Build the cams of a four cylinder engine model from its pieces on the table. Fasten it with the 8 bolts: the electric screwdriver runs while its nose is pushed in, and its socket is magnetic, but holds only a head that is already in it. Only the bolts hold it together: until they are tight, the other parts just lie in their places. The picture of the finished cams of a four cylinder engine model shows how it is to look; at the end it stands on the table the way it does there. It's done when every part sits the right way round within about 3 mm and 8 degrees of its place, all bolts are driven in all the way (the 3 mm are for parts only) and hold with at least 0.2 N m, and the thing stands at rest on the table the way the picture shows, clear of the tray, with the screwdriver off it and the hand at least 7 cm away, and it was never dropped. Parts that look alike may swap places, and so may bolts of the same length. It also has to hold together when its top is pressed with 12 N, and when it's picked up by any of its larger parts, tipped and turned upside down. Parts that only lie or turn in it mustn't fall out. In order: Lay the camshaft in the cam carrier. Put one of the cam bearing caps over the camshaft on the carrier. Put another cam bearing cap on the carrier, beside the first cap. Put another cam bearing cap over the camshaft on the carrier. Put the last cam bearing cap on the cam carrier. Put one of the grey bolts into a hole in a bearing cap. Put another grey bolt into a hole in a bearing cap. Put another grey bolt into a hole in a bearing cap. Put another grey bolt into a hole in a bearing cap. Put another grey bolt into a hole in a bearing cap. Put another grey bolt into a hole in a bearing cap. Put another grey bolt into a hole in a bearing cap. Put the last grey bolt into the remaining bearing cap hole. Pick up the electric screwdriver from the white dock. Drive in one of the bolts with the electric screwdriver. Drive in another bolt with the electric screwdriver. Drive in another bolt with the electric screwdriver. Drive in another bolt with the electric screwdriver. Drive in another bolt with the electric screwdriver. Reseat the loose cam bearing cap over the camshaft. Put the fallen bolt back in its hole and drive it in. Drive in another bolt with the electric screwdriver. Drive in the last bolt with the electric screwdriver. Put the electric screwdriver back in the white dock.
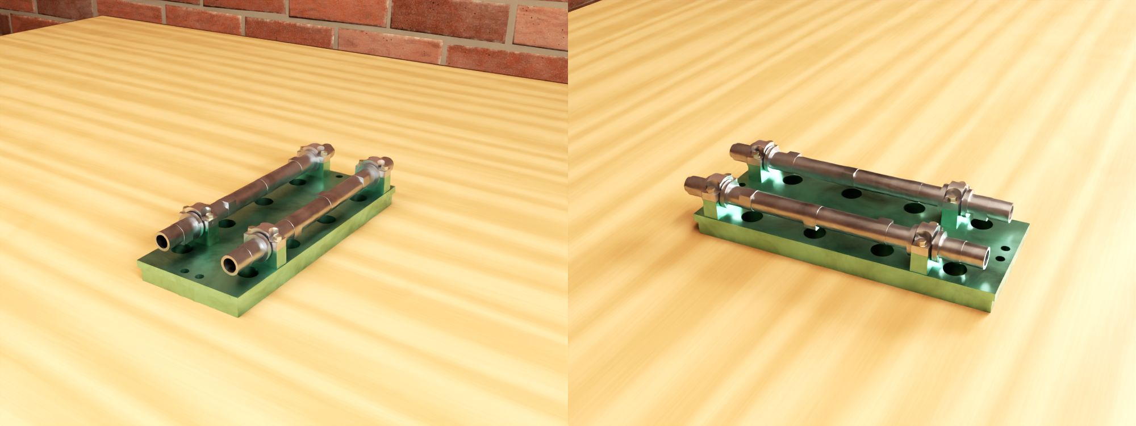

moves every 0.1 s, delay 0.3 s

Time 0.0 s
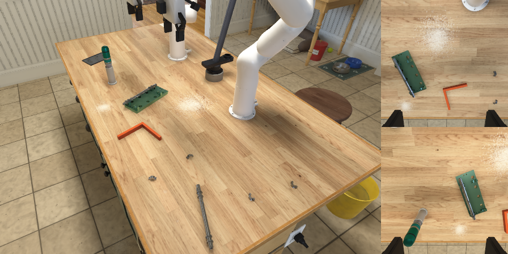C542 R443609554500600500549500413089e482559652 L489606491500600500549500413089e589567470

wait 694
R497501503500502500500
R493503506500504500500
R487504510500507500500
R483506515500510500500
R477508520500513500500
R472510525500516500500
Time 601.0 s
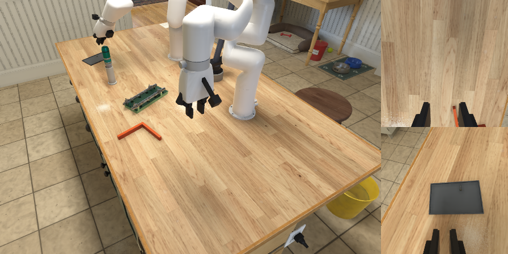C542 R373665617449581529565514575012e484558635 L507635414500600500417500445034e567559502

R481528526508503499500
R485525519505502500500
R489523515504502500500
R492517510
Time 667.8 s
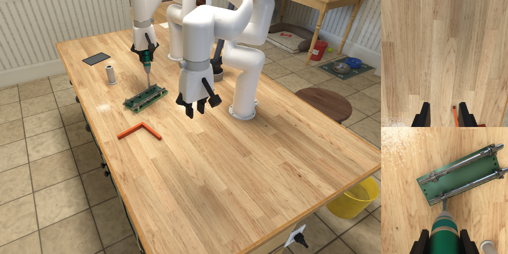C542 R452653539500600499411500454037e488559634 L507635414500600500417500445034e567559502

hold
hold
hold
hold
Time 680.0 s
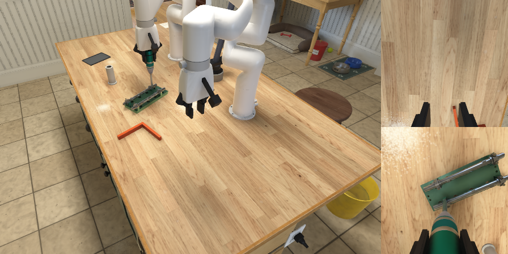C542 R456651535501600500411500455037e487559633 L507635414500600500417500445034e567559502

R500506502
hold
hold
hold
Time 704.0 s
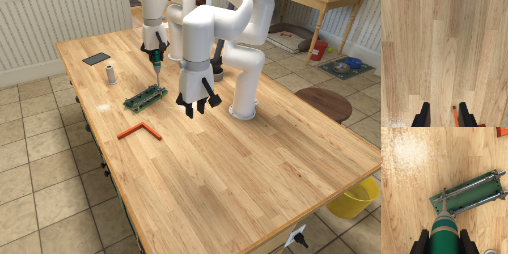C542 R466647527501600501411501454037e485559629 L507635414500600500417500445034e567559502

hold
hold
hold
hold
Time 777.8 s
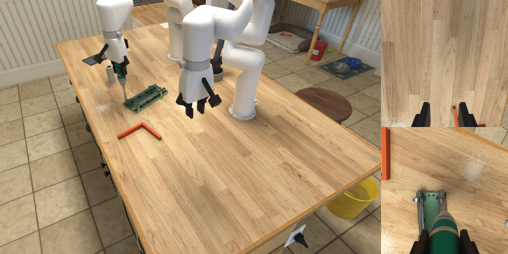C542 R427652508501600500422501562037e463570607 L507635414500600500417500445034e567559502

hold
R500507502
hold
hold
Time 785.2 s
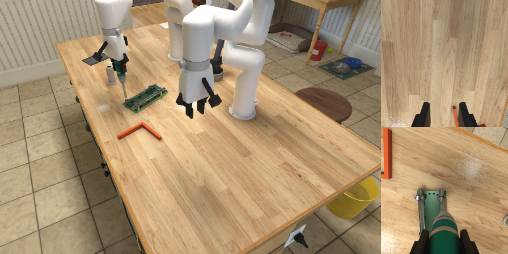C542 R427649508502600501422501562037e463570607 L507635414500600500417500445034e567559502

R510496495
R506497496
hold
hold
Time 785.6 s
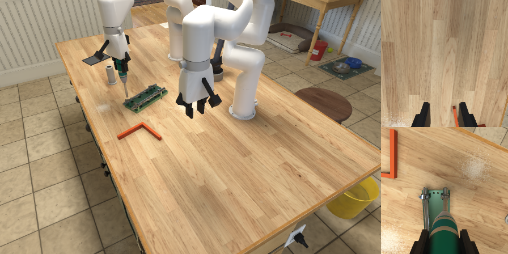C542 R430647506502600501422501562037e464570606 L507635414500600500417500445034e567559502

hold
hold
hold
hold
hold
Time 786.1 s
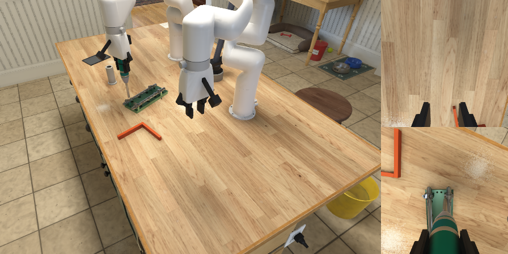C542 R432646505502600501422501562037e464570605 L507635414500600500417500445034e567559502

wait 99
R499500499
R499502498
R499504498
R499503499
R499503500
R500503501
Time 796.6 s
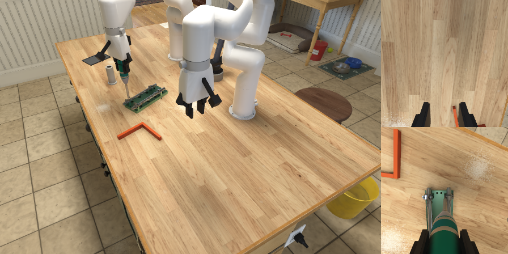C542 R431647505502600501422501562037e463570605 L507635414500600500417500445034e567559502

R500502501
hold
hold
hold
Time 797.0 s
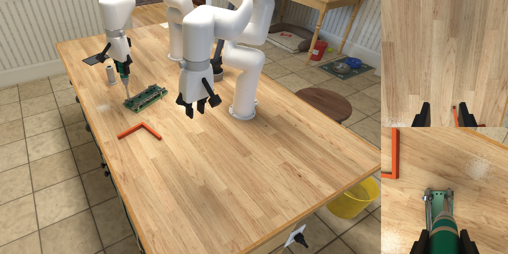C542 R431649505502600501422501562037e463571604 L507635414500600500417500445034e567559502

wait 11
R500499499
R501500499
hold
R500500500
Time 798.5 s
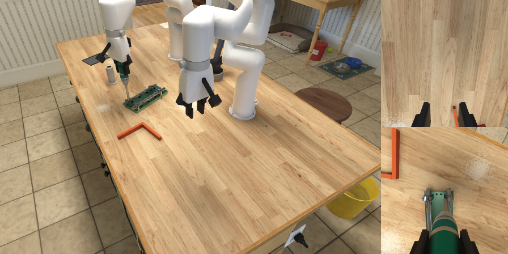C542 R431649505502600501422501562037e463571605 L507635414500600500417500445034e567559502

R500500500
R500502501
R500503502
R500503502
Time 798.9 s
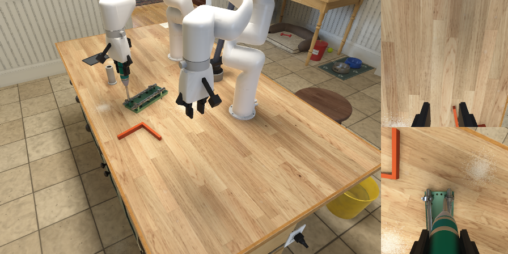C542 R431650504502600501422501562037e463571604 L507635414500600500417500445034e567559502

R501504502
R501505502
R501506502
R501507502
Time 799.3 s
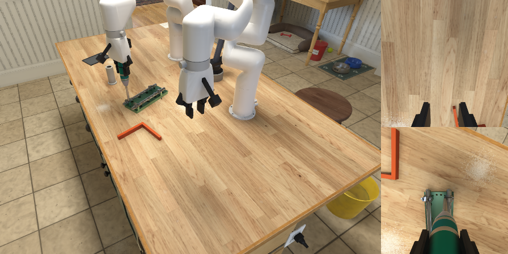C542 R431650505501600500422501562037e463571605 L507635414500600500417500445034e567559502

hold
R501507502
hold
R501506501
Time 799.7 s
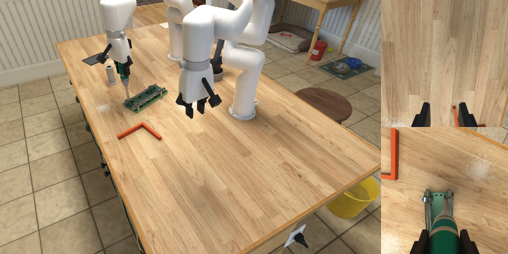C542 R431651505501600500422501562037e463570605 L507635414500600500417500445034e567559502

hold
hold
hold
hold
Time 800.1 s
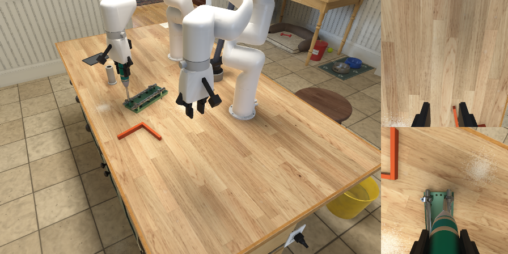C542 R431651505501600500422501562037e463570605 L507635414500600500417500445034e567559502

R501506501
hold
hold
R501506502
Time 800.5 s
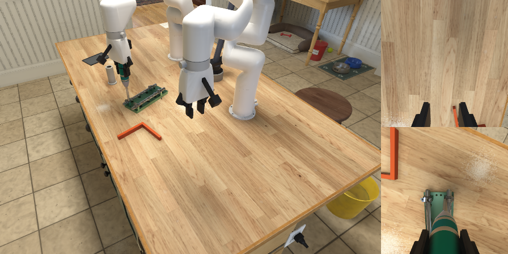C542 R431651505501600500422501562037e463570605 L507635414500600500417500445034e567559502

hold
hold
hold
R501506501
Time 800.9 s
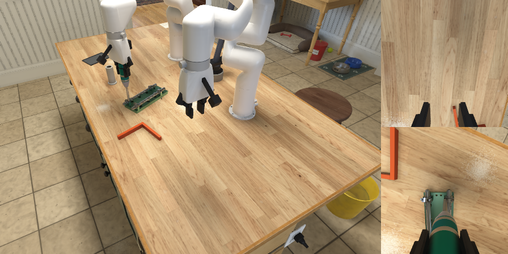C542 R431652505501600500422501562037e463570605 L507635414500600500417500445034e567559502

hold
hold
hold
hold
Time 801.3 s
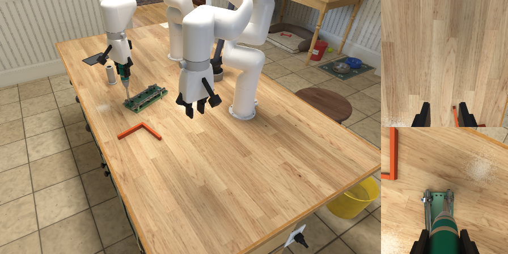C542 R431652505501600500422501562037e463570605 L507635414500600500417500445034e567559502

R501506502
R501506502
hold
R501506501
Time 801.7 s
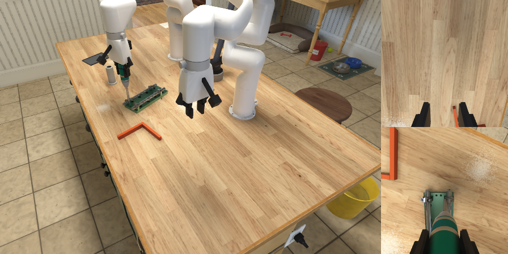C542 R431652505501600500422501562037e463571605 L507635414500600500417500445034e567559502

hold
hold
hold
hold
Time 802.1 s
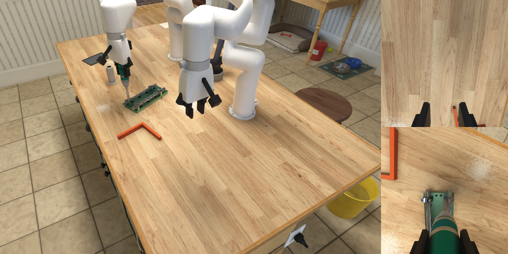C542 R431652505501600500422501562037e463570605 L507635414500600500417500445034e567559502

R501506502
hold
hold
R501506502
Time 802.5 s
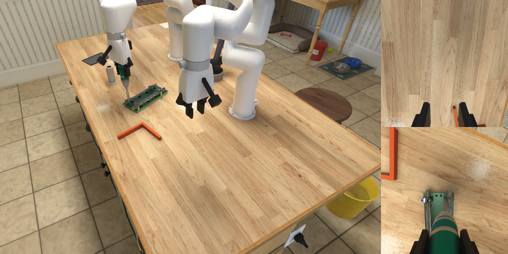C542 R431652505501600500422501562037e463571605 L507635414500600500417500445034e567559502

R501507502
hold
R501507502
hold
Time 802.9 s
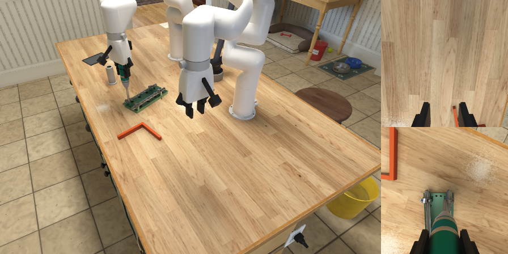C542 R431652505501600500422501562037e463570605 L507635414500600500417500445034e567559502

hold
R501507502
hold
hold
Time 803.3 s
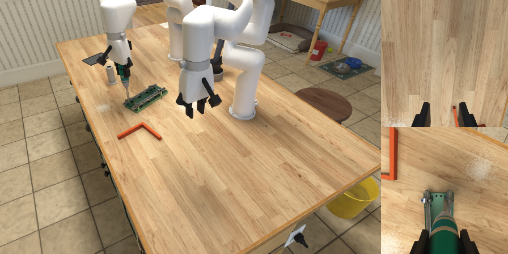C542 R431652505501600500422501562037e463571605 L507635414500600500417500445034e567559502

hold
hold
hold
R501507502
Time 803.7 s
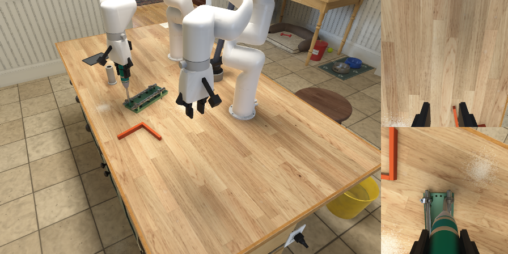C542 R431653505501600500422501562037e463571605 L507635414500600500417500445034e567559502

hold
hold
hold
hold
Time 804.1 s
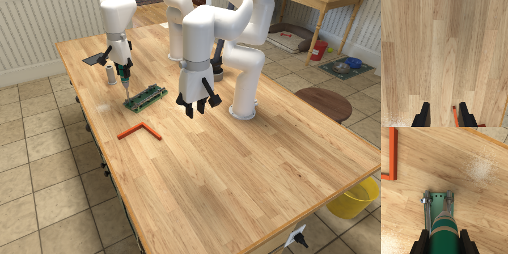C542 R431653505501600500422501562037e463571605 L507635414500600500417500445034e567559502

hold
hold
hold
hold
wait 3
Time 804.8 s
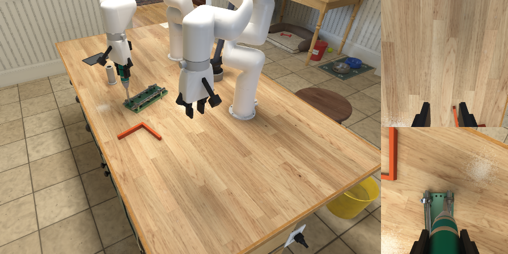C542 R431653505501600500422501562037e463571605 L507635414500600500417500445034e567559502

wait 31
R501505502
R500503501
R500500500
R500499499
R500498499
R500497499
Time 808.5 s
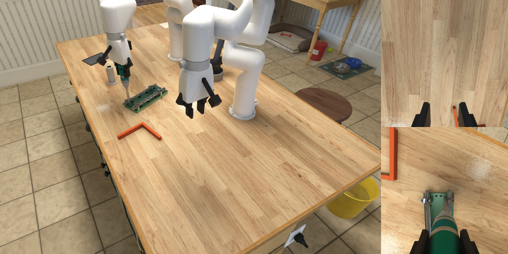C542 R431652504501600500422501562037e463571605 L507635414500600500417500445034e567559502

R500496499
hold
R500494499
R500493499
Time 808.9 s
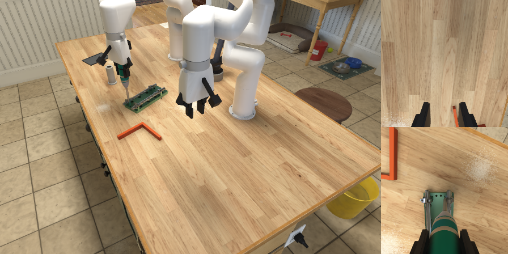C542 R431652504501600501422501562037e463571604 L507635414500600500417500445034e567559502

R500492499
R500492500
R500491500
R499490500
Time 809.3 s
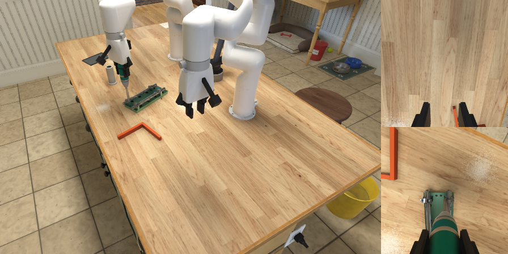C542 R431651504502600501422501562037e463571604 L507635414500600500417500445034e567559502

R499489500
R499489501
R499488503499501501500
R498492511
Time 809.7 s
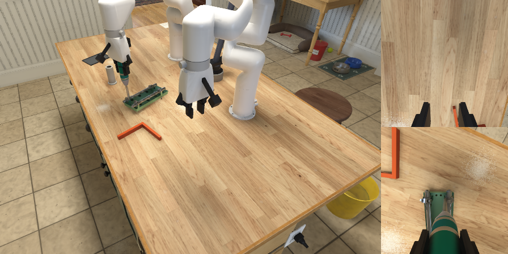C542 R431649504502600502422501562037e463571604 L507635414500600500417500445034e567559502

R494491518501502500500 L499501502500501500500
R490488525500503500500 L496502505501502501500
R489492535500504500500 L491504510502505501500
R487496542500505500500 L485507515502507502500
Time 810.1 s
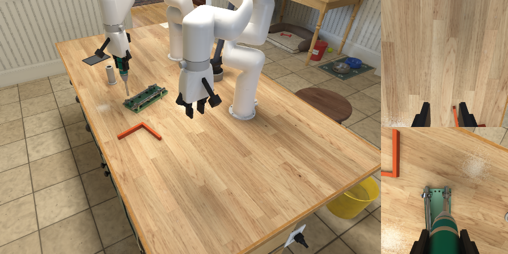C542 R430644507501600501422501563037e464569606 L507635414500600500417500445034e567559502

R485498546500505500500 L479510521503510502500
R484500548500505500500 L474512527504513503500
R484499548500505500500 L471514531505515504500
R484499549501505500500 L468516535505517504500
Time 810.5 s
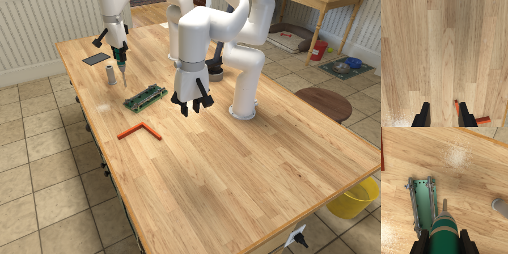C542 R425641523501600500427501568037e469564617 L502638419497600503412499452034e567559502

R484498548501505500500 L468517535505517504500
R486498547501505500500 L468516534506516504500
R485498549500505500500 L467517535506517504500
R485499547500505500500 L467515533506516504500
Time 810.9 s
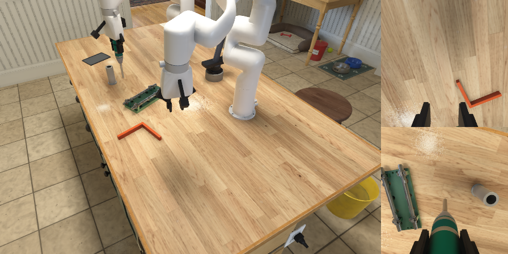C542 R418642544501600500432501573037e478559629 L489644434494599511403497474034e567558501

R485499546501505500500 L467515534506516504504
R485499546501505500500 L468516535506516504500
R487499542500504500500 L468515534506516504500
R489498535500504501500 L468516534506517503497
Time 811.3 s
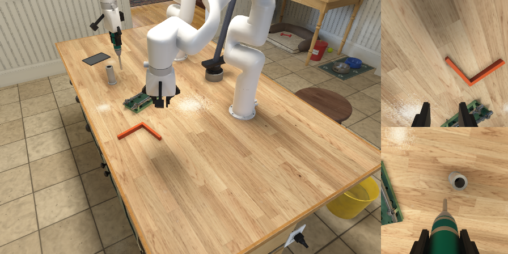C542 R413641563501600500437500578037e486558638 L477650447493598520400494496034e562558496

R492498527 L468516534507517503500
R495499518501502500500 L468516533507516503500
R497499510 L468516532506515503500
R498499504 L469516533506515503500
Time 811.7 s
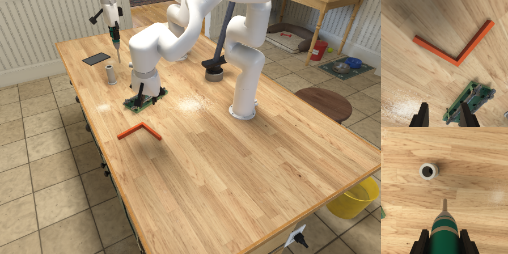C542 R407641583500600500443500582037e492559643 L461658464496595532404488524036e554559490

L472517532506514503500
L476518527506512502500
L481517522504510501500
R500499500 L487517516503507501500
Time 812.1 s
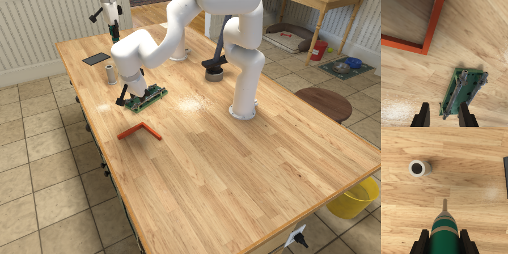C542 R406641587500600501444499583037e494559644 L448666479502591542412481544036e541564482

L491513511502504502500
L496510505
L499506503
L500503501
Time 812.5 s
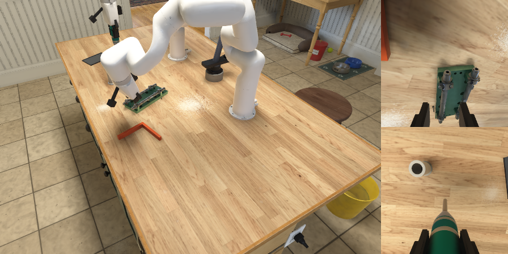C542 R406641586500600501444499583037e494559644 L440673488506588547419477554036e531570477

hold
hold
hold
hold
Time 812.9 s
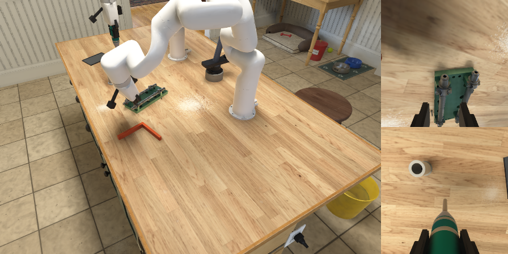C542 R406641586500600501444499583037e494559644 L440675489506588547420476555036e529571477

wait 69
L500502501500500499500
L501504502500501498500
L501506504500502498500
L500508505499502498500
L501510506499502497500
L501512507499502497500
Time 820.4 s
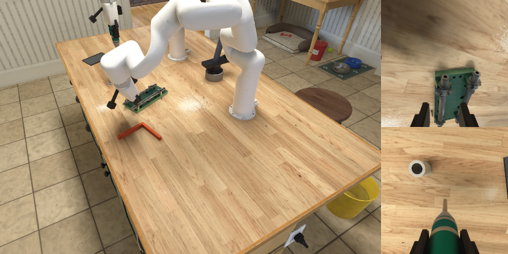C542 R406641586500600501444499583037e494559644 L440676490507588547420477555036e528571476

L500513507499501497500
L500511507499501497500
L501510506500502497500
L501509504
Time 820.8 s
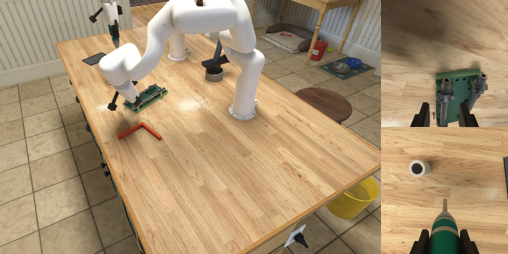C542 R406641586500600501444499583037e494559644 L440681492512588546420481558036e525573476

L501508504
L501506505
L501505503
L501504502
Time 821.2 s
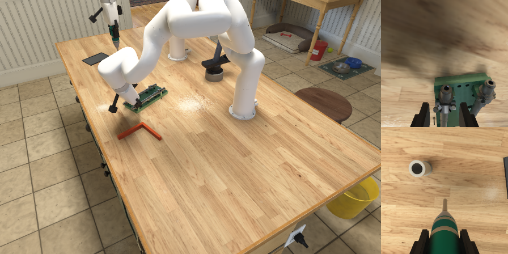C542 R406641586500600501444499583037e494559644 L441685495517588545421485559036e522576476

L500502501
L500501501
L500501500500500500464
hold
